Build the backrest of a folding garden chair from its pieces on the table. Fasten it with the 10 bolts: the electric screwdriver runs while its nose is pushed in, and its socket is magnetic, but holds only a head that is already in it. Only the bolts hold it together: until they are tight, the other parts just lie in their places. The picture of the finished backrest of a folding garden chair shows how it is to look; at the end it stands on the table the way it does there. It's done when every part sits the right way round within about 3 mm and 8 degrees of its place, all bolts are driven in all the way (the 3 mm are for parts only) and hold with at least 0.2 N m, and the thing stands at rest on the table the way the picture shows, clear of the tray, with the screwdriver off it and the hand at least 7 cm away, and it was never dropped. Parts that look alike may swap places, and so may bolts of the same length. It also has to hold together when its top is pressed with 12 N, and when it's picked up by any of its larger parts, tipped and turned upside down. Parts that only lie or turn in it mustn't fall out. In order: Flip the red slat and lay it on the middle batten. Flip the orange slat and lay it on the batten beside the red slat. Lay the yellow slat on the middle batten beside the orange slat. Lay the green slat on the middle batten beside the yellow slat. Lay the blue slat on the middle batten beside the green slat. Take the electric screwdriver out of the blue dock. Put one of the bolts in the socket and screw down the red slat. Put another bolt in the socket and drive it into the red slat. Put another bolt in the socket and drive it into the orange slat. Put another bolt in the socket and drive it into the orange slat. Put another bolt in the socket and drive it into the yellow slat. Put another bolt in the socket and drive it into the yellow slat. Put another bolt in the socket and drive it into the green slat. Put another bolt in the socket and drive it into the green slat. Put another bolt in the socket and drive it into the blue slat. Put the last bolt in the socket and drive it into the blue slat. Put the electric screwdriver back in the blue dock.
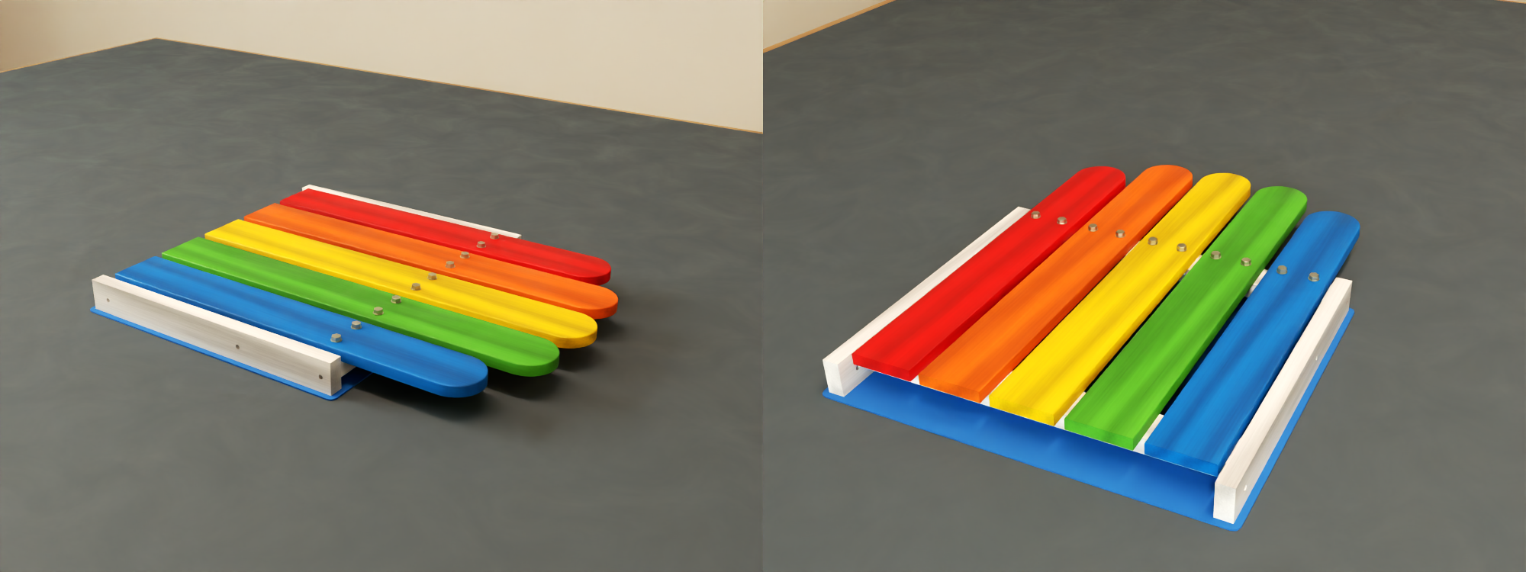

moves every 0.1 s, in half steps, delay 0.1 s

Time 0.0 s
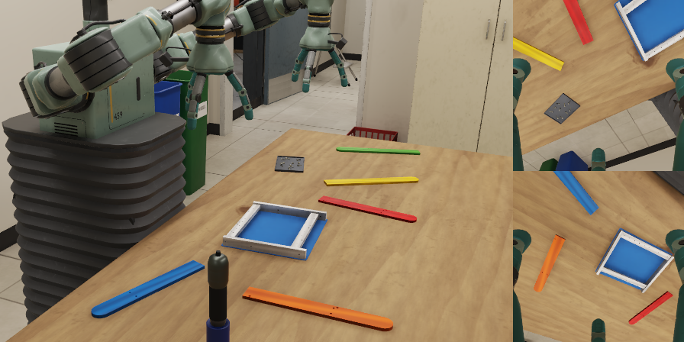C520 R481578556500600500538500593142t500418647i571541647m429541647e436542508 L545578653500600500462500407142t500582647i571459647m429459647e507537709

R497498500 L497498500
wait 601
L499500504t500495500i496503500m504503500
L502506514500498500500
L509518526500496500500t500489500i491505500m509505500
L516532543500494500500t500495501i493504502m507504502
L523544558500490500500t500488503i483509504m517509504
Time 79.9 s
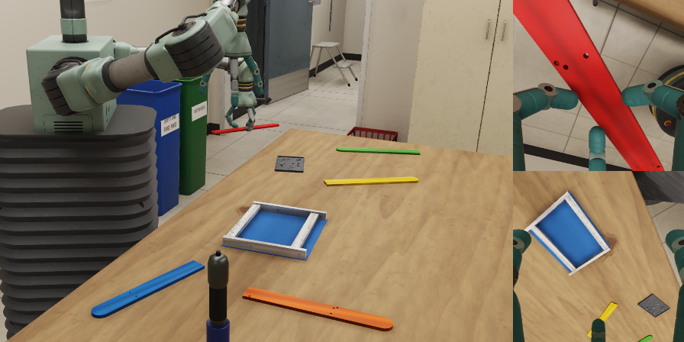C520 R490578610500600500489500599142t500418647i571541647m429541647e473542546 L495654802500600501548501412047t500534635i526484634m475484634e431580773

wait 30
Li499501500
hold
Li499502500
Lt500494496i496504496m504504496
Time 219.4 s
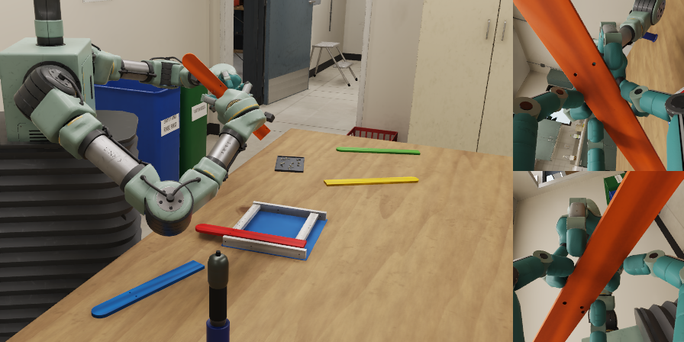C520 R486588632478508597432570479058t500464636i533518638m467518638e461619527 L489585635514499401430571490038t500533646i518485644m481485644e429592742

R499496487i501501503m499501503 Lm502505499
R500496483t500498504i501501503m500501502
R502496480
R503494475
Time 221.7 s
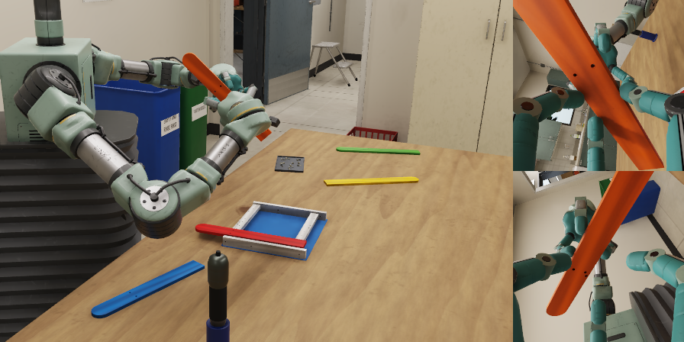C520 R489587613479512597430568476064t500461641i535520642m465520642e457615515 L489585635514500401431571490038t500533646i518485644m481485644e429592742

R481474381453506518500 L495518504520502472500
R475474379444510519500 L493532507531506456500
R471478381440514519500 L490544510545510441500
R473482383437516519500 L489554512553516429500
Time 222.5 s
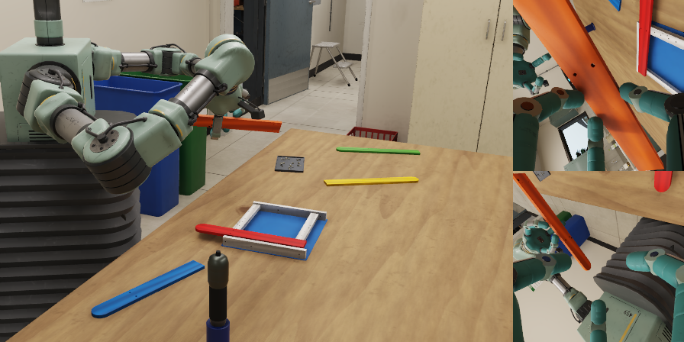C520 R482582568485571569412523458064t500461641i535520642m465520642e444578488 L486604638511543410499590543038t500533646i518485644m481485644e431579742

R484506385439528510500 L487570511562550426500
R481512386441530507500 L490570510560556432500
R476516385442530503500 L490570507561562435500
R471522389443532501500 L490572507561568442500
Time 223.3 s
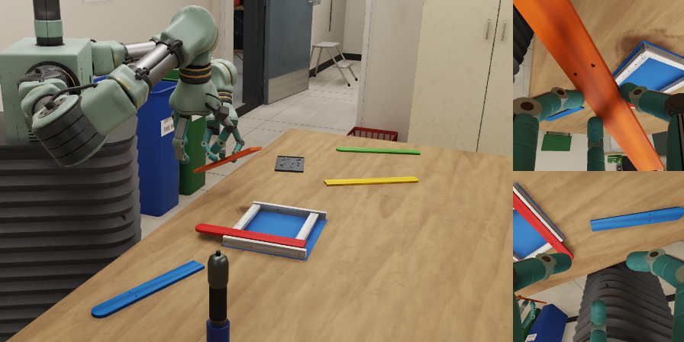C520 R474590528497599516401499488064t500461641i535520642m465520642e430566480 L483631642506587451586521547038t500533646i518485644m481485644e443567732

R475514455473516496500 L489578512556588473500
R483508476485510497500 L489578512551586480500e558474409
R490502490 L490578510548582488500
L491572509539570493500
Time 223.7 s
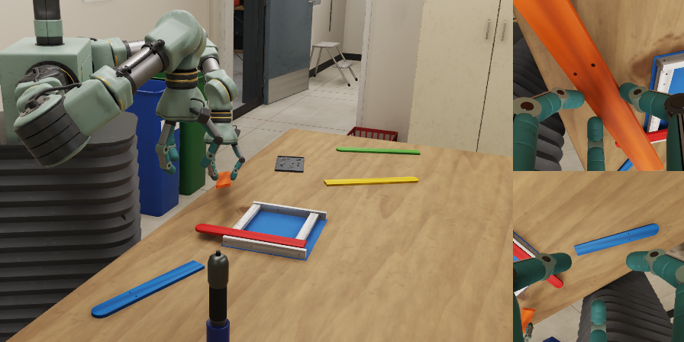C520 R471593520500600501400500497064t500461641i535520642m465520642e423564477 L481648645501599484600498491038t500533646i518485644m481485644e455561714

L491566509532556496500
L493554507521536498500
L495540504511520498500
L496528502504508501500
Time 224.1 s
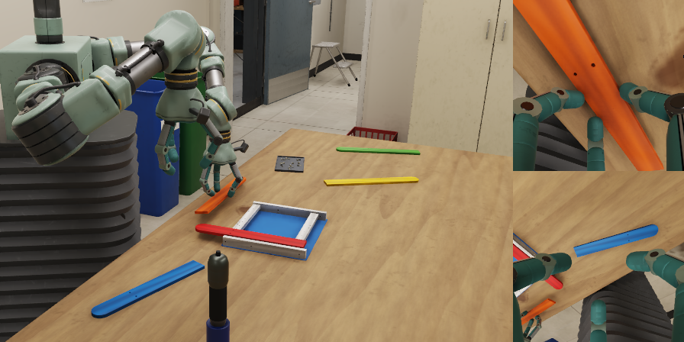C520 R471593520500600501400500497064t500461641i535520642m465520642e423564477 L480659647500600499593500464038t500533646i518485644m481485644e460563704

L497518500
L497510500
L498504499
Lm501505499
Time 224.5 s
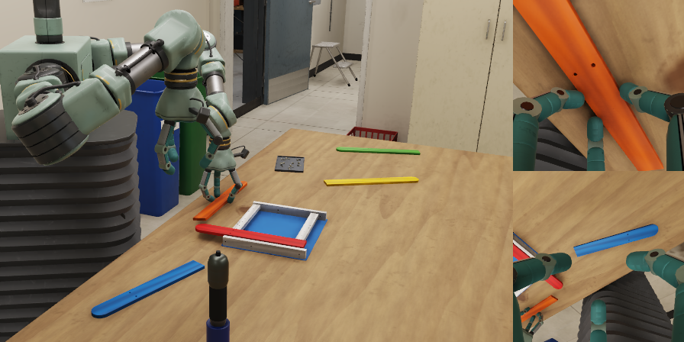C520 R470593520500600501400500497064t500461641i535520642m465520642e423564477 L480662647499600500593500463038t500533646i518485644m482485643e461565703

L497502500
hold
hold
hold
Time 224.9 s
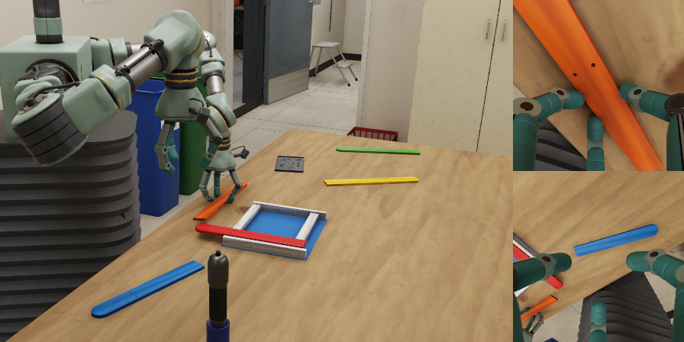C520 R470593520500600501400500497064t500461641i535520642m465520642e423564477 L480662646500600500593500463037t500533646i518485643m482485643e461565703

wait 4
Li498505499m501504499
Lt500494498i502503500m498502500
Lt500499500i508499502m491499502
Lt500504500i513496503m487496503
Li514496503m487496503
Lt500504500i512497502m489497502
Lt500505501i509498501m492498501
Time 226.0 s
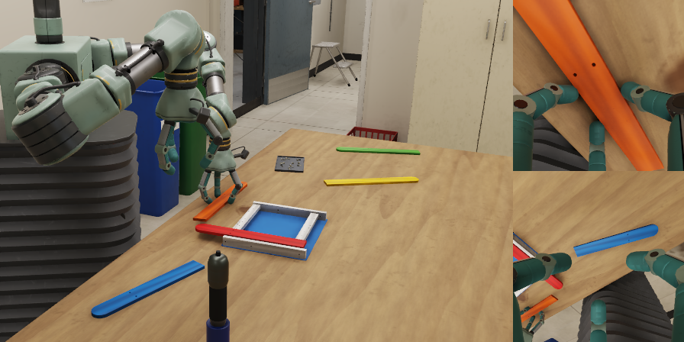C520 R471593520500600501400500497064t500461641i535520642m465520642e423564477 L480662646500600500593500463054t500536646i529482646m471482646e461565703

Li509497501m493498501
Lt500502500m494498500
Li505498501
Lt500504500i507496500m493496500
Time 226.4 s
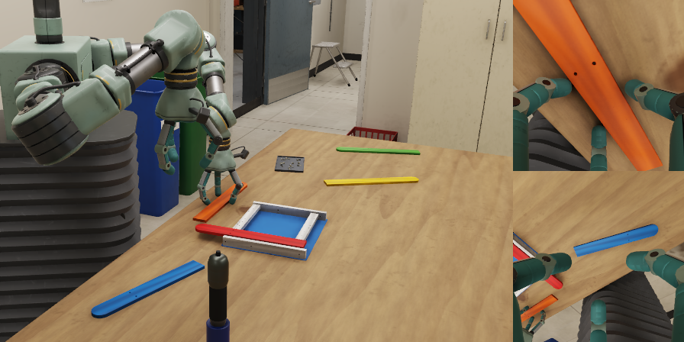C520 R470593520500600501400500497064t500461641i535520642m465520642e423564477 L480662646500600500593500463066t500540647i536480647m464480647e461565703

L497496500t500504500i507496500m496497500
L497490500t500505500i509495500m498498500
L497480500t500507500i511493500m497497500
L497468500i503498500m498498500
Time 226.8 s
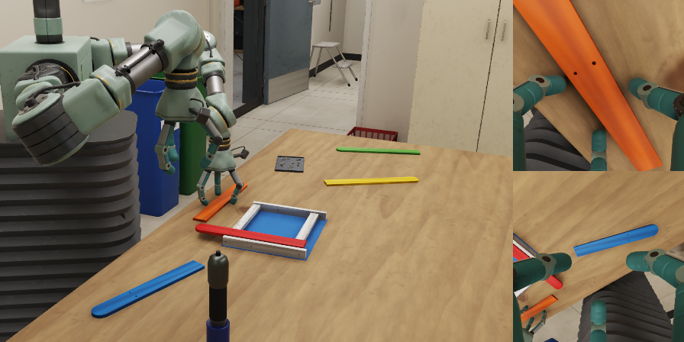C520 R471593520500600501400500497064t500461641i535520642m465520642e423564477 L480661646499600500593501463078t500545647i543476647m459477646e461564703

L497458500t500512500i505496500m491494500
L497452500t500505500i499500500m496498500
L496450502t500511500i506496500m490494500
L498452503t500504500i502498500m496498500
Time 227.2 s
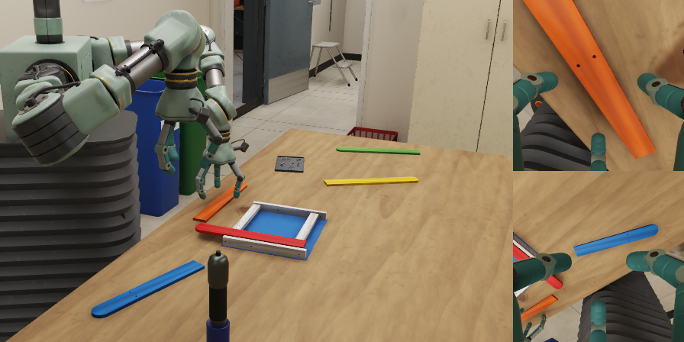C520 R470593520500600501400500497064t500461641i535520642m465520642e423564477 L480654646500600500593500464093t500554647i548473647m453473647e460559704

L498462503t500511500i509494500m490494500
L499474502t500515500i514492500m486492500
Lt500517500i516491500m484491500
hold
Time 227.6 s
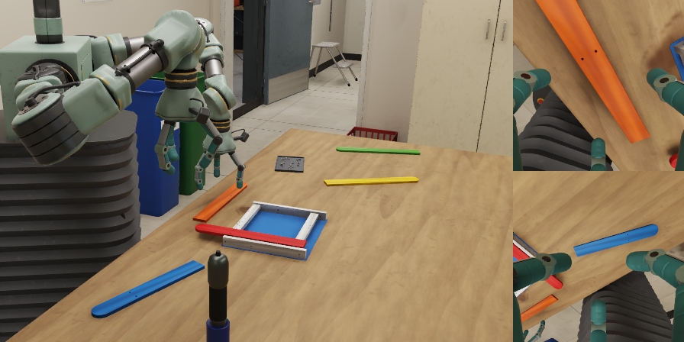C520 R470593520500600501400500497064t500461641i535520642m465520642e423564477 L480648646500600500593500464123t500569647i560465647m440465647e459555705

L497496500t500506499
Lt500502500
hold
hold
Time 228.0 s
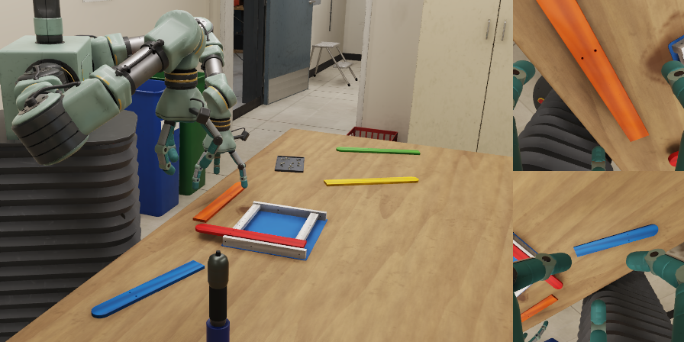C520 R471593520500600501400500497064t500461641i535520642m465520642e423564477 L480648646500600500593500464141t500578647i568461647m432461647e459555705

hold
hold
hold
hold
hold
hold
hold
hold
L499498502
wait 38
Re502492501
hold
Re496482499
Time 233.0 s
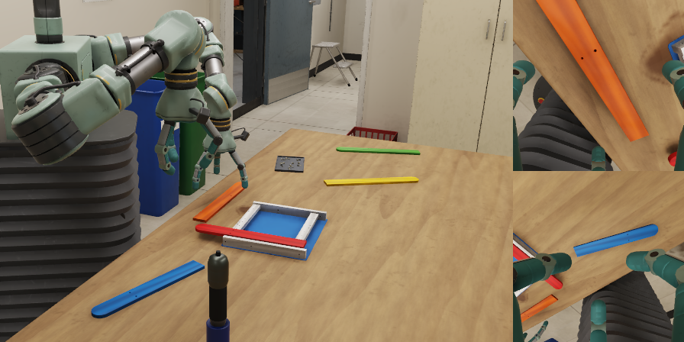C520 R470593520500600501400500497064t500461641i535520642m465520642e423564477 L480648646499600500593500464141t500578647i568461647m432461647e459555704

hold
Re494480501
hold
Re496482502
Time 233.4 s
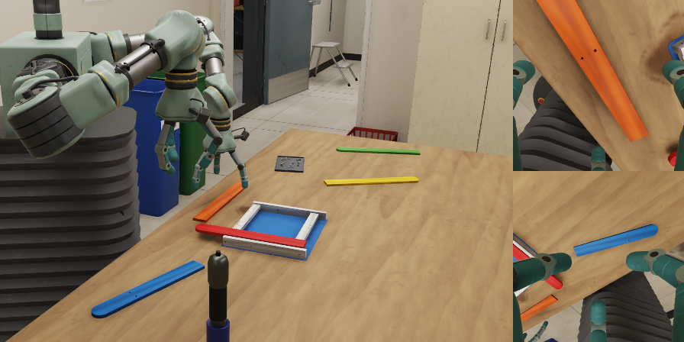C520 R470593520500600501400500497064t500461641i535520642m465520642e422562477 L480648646499600500593501464141t500578647i568461647m432461647e459554704

hold
Re493480503
hold
Re492476504
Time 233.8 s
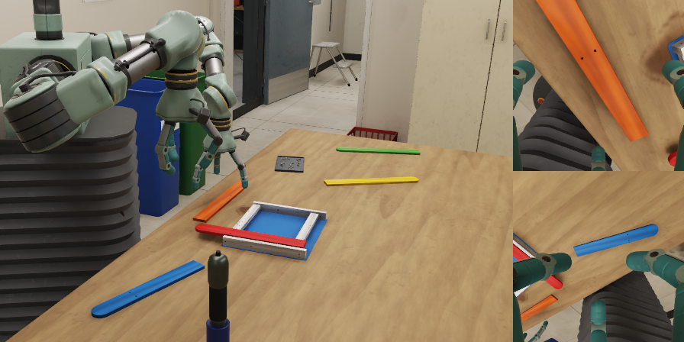C520 R471593520500600501400500497064t500461641i535520642m465520642e421559477 L480648646499600500593500464141t500578647i568461647m432461647e459555704

hold
Re493472503
Re493470503
hold
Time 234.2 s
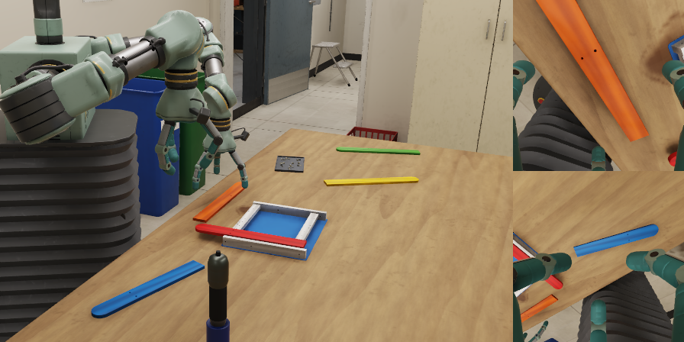C520 R471593520500600501400500497064t500461641i535520642m465520642e419554477 L480648646500600500593500464141t500578647i568461647m432461647e459555704

Re492472504
R497498500
hold
hold
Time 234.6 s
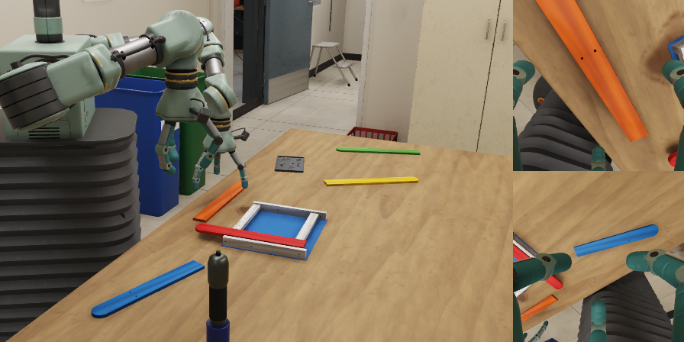C520 R471593520500600501400500497064t500461641i535520642m465520642e417551477 L480648646499600500593500463141t500578647i568461647m432461647e459555704

hold
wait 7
R501500513499500502500 L494492508500498500500
R506502526m501500500 L490482517500492500500
R514508546497504500500e540480519 L481466533501484498500
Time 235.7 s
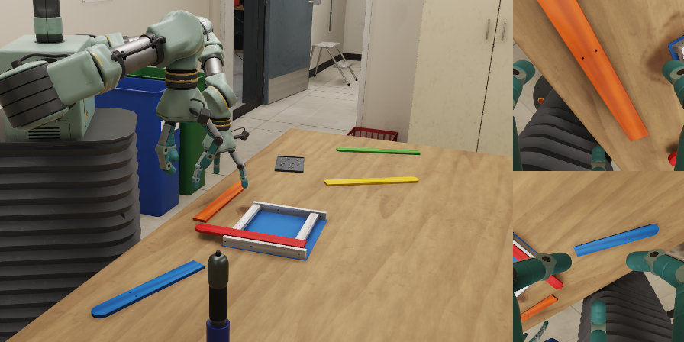C520 R471593521500600501400500497064t500461641i535520642m465520642e417551477 L480648647499600500593500464141t500578647i568461647m432461647e459555705

R520514566498506499500t500499501 L472454549500476500500
R526520587500508500500e573484535 L465440566500468500500
R532520604500508500500t500500499i499500499m500499499 L460428580500462500500
R529524614500510500500t500500499 L458422590500458500500
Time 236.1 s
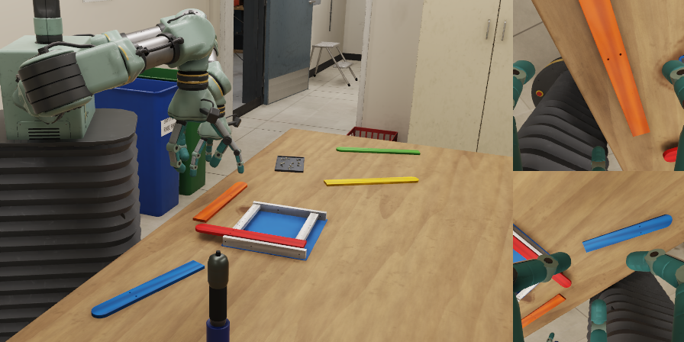C520 R476597535499600499400499501063t500460642i535520642m466520641e430546484 L475638658500600500598500482141t500578647i568461647m432461647e451548717

R526524619501510498500 L459420596500456500500
R516528619503512500500 L459420599500456500500e412454582
R509530619503510500500t500501500m501500500 L460420597500456500500
R503534617501510498500 L464424599502454501500
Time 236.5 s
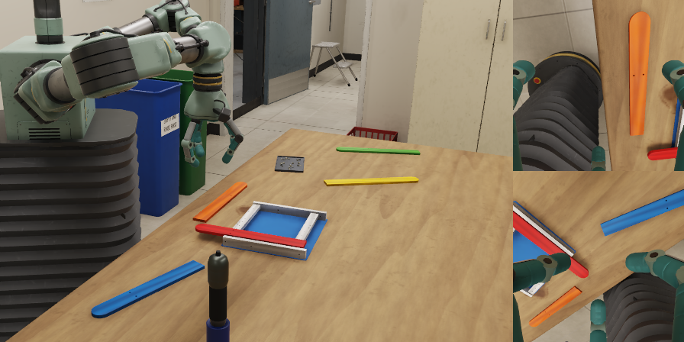C520 R480602556499600499400499508062t500461641i534520641m466519641e446541495 L468623675501600500600499510141t500578647i568461647m432461647e435539732

R498538616501510498500 L469428603502454501500
R495540614501510498500 L471432607502454501500
R489542612503512500500 L468436607500454500500
R487544611501510498500t500500499i500499499m500500499e573512594 L462442605500452500500
